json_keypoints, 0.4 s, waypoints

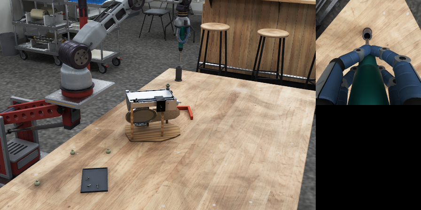R 605 661 260, 0 0 -100, 64 76 0, 0, tips 21 -1 145, 18 8 146, -18 4 145, -18 -7 145. Base. Camera 1390 -1491 825, -36 84 -40, 91 41 2
{"arm": {"points": [604.9, 660.3, 380.2, 598.9, 653.0, 260.2, 611.8, 668.3, 260.3], "thumb": [20.9, -1.5, 144.5], "index": [18.4, 8.3, 145.6], "middle": [-18.4, 4.5, 145.4], "ring": [-18.4, -7.3, 145.4]}, "base": [0.0, 0.0, 0.000]}

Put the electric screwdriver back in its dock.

{"arm": {"points": [601.4, 661.4, 372.4, 595.8, 654.4, 252.3, 608.7, 669.7, 252.5], "thumb": [18.0, 18.9, 130.9], "index": [18.4, -24.6, 124.5], "middle": [-18.4, -26.9, 123.0], "ring": [-18.4, 24.8, 123.9]}, "base": [0.0, 0.2, 0.000]}
